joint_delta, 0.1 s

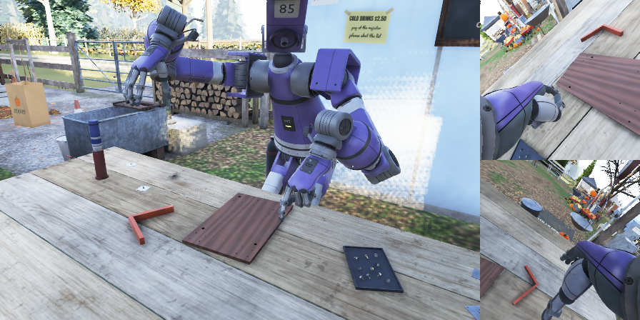R joints 128 38 -65 96 -113 97 -128, 588 -136 342, 0 0 -100, 100 0 0, 96, tips 15 -12 123, 21 106 124, 4 106 125, -13 107 122. L joints 52 39 -3 117 46 -100 7, 487 276 91, -15 4 -99, -95 26 15, 0, tips 33 -78 94, 28 -110 121, 5 -40 64, -10 -38 59. Torso joints 353. Base. Camera 1187 572 498, -77 -54 -35, -57 82 0

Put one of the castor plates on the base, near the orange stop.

R500500499499499500500500 L406528596553553558443500t500500500i499500500m500500500r500500501 B500500500
